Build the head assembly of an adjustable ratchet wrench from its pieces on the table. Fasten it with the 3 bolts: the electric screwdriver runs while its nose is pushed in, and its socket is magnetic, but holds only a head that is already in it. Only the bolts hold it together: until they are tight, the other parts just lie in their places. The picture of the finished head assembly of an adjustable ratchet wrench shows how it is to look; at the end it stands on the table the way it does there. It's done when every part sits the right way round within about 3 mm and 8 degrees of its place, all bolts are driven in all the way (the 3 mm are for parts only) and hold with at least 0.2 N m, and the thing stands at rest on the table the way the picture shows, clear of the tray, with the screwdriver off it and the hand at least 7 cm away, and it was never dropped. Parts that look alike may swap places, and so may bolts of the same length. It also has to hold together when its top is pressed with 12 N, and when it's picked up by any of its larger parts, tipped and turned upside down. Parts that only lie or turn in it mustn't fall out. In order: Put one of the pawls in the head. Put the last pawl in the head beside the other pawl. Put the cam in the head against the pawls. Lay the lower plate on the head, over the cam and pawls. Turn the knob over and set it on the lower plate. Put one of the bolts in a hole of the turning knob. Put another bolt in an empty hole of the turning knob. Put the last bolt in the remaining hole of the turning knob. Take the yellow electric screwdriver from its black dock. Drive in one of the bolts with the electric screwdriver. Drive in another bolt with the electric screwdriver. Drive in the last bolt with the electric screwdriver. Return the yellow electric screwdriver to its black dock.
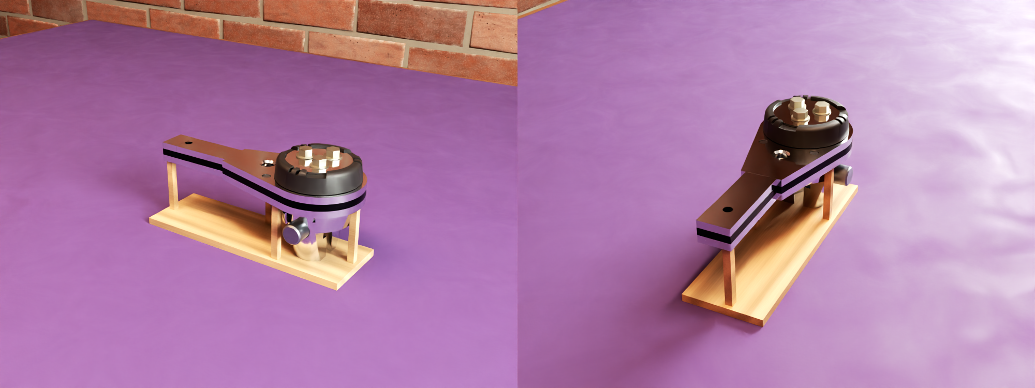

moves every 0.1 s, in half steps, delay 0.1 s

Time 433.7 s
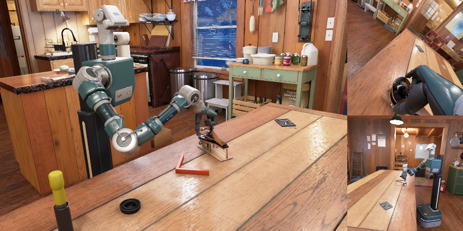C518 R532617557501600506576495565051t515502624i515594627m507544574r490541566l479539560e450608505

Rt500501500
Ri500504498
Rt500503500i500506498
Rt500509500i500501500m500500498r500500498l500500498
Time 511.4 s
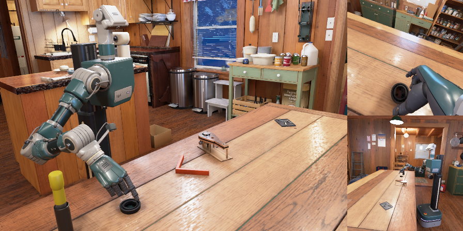C518 R459625444529592528569500428056t515499625i515595627m507543574r490540565l479539559e368609498

R497534489532502464500m500500497r500500497
R499538490528504468500i500497500m500500497r500500497l501501498
R500534494520504478500t500490498i500509498m500500503r500500502l500500503
R501524499510502488500r500501504
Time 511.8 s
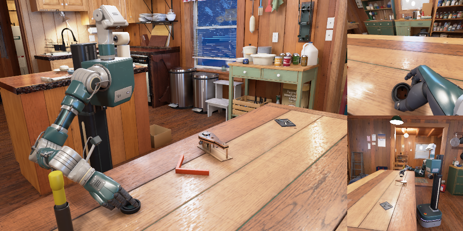C518 R459632442549575545568500426043t515507626i515587627m507543570r490540562l479540555e373617504

R501514501
Rr500500502
Rt500499500
hold
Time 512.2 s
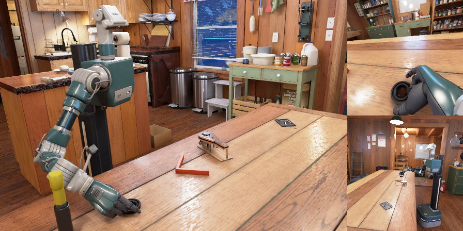C518 R460634442552572546567499426058t515497624i515596625m507543574r490540566l479539559e373618504

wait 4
R498500504
hold
R497502503
R496506504
R496508504500498503500
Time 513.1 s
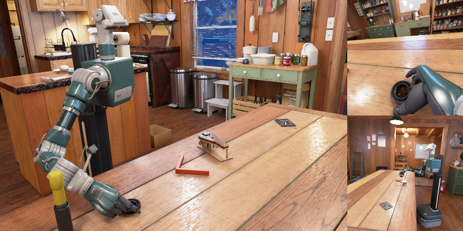C518 R459635442552572546567499426058t515497624i515596625m507543574r490540566l479539559e373618505

R496506504
R497504503500500500500
R499504501
R499502501
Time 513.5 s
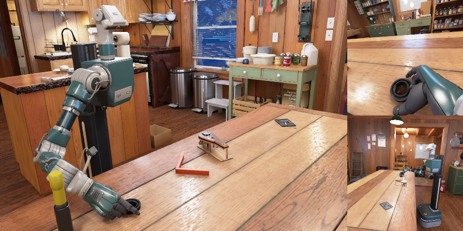C518 R459637443551572547568500426058t515497624i515596625m507543574r490540566l479539559e373618505

R500502503
R500502503
R500502503
R500502503
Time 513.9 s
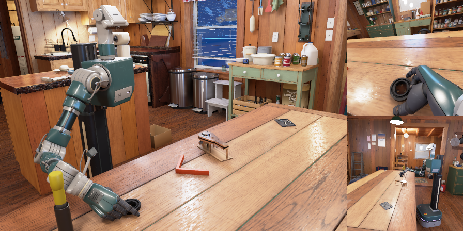C518 R459637443551572547568500426058t515497624i515596625m507543574r490540566l479539559e373618505

R500498503
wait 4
Rt499501500
hold
hold
Rt499503500i500497500
Rt500506500i500494500
Ri500494500
Rt500506500i500494500
Rt499506500i500494500
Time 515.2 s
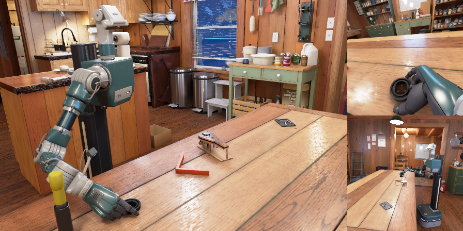C518 R459637443551572547568500426050t516502624i515590625m507543574r490540566l479539559e373618505

Rt499506500i500494500
Rt499506500i500494500
R500498503t499505500i500499500
Rt499501500i500501500
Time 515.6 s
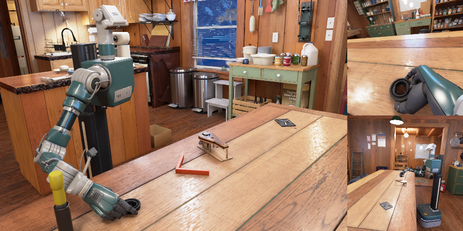C518 R459637443551572547568500426043t515507624i515586625m507543574r490540566l479539559e373618505

Rt499505500i500494500r500500499
Rt500509500i501488500m500500497r500500497l500500498
Rt500514499i501485499
Rm500500497r500500497l500500497
Rt501515499m500500497r500500497
Rm500500497l501501498
Ri501486499m500500497r500500497l501501498
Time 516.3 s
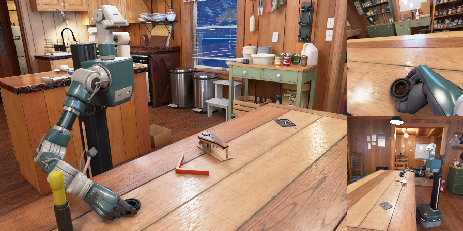C518 R459637443551572547568500426040t515508624i515583625m507543569r490540562l479539556e373618505

R500496503496500504500m500500497r500500497l500501498
R500494503491500508500m500500497l500500498
R500488503484500518500m500500497r500501497l500500498
R501480504475500526500l500500498
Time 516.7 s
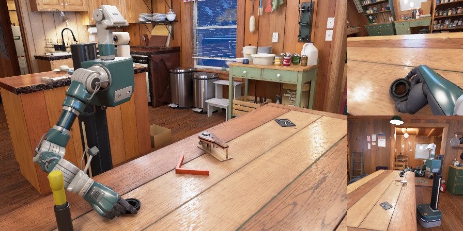C518 R459637443548576544568500426040t515508624i515583625m507543566r491540559l479540553e371617504

R503476506469500532500m500501498l500501498
R503476506468500533500r499501499
R503478503467500534500m500501499l500501499
R501482501468500536500m500501499r499501499
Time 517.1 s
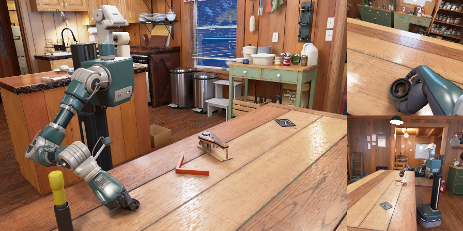C518 R459633442527593525568500426041t515508624i515583625m507544563r490541557l479541551e368610499

R501484504469500535500r500502499
R501484504467498534500
R501486504467498534500
R501490504468500533500
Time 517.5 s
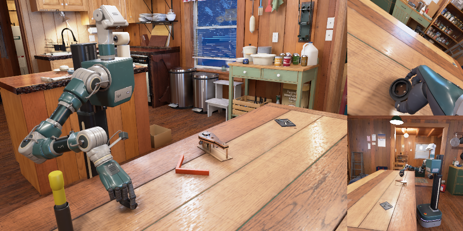C518 R458631442501600501568500427041t516508624i515583625m507545563r490543556l478542551e368602492

R501494504468500533500
R503494506469500535500
R503494506468500536500t500514499
R503496506467500534500
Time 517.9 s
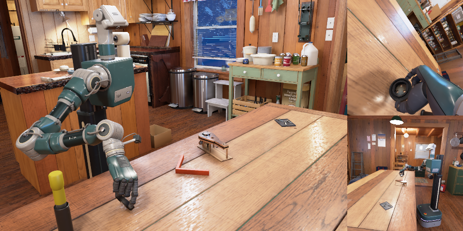C518 R457629441476595478568501426041t516508624i515583625m507545563r490543556l478542551e373597485

R503500506467500534500
R504502507468500536500
R510506510469500535500
R512508513468500533500
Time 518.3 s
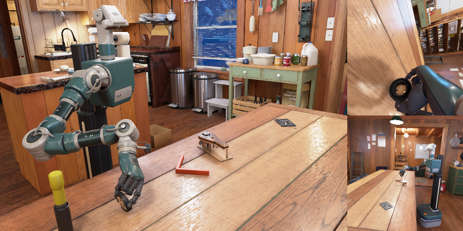C518 R457629441453577457567500426041t516508624i515583625m507545563r490543556l478542551e383599483

R512506516472500529500
R512504519480500522500
R511504517490500512500
R510504513
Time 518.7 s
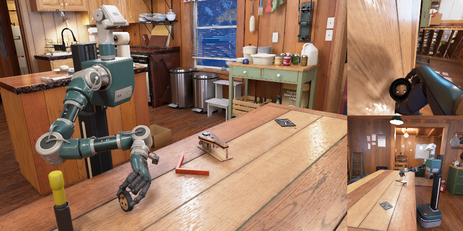C518 R460629444440558445567500426041t515509624i514583625m507545563r490543556l478542551e391603484

R508504512
R510504513500500500500
R510508513
R508510512
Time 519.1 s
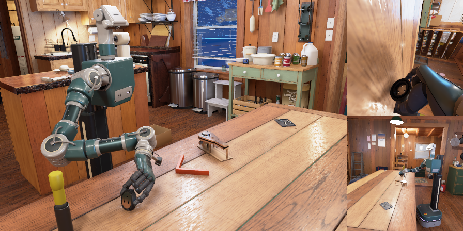C518 R462630446439557444567500426041t514509624i514583625m507545563r490543556l478542551e393605485

R507510510t502513500
R507512510
R507512510
R507512510
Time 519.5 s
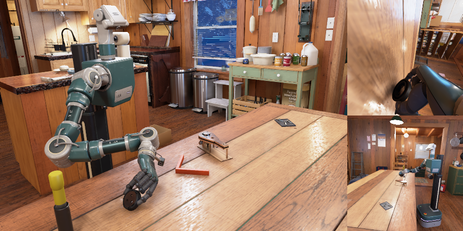C518 R464632448439557444568500426041t514509624i514583625m507545563r490543556l478542551e395607486

R504512507t502514499
R504514507
R503514506
R503512506
